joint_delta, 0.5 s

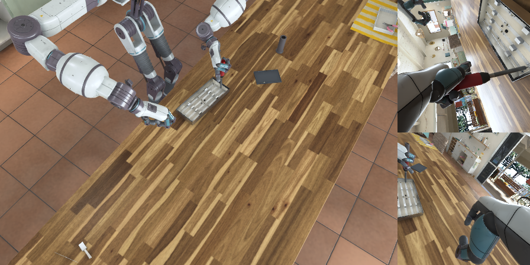R joints 71 96 -65 104 109 -45 -30, 558 -581 284, 0 0 -100, 86 51 0, 17, tips 25 32 133, 26 85 135, 9 55 93. L joints 102 23 -127 124 -15 -82 44, 617 -47 190, 88 28 -38, -33 94 -6, 0, tips 85 -117 98, 31 -41 84, 7 -42 71. Torso joints 521. Base. Camera 1125 -1093 1469, -30 42 -86, 82 58 0

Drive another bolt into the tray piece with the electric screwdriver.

R500500500500499500500500t500500500i500500500m500499500 L489509509503495503491500t498500501i500499495m500495499 B500500500
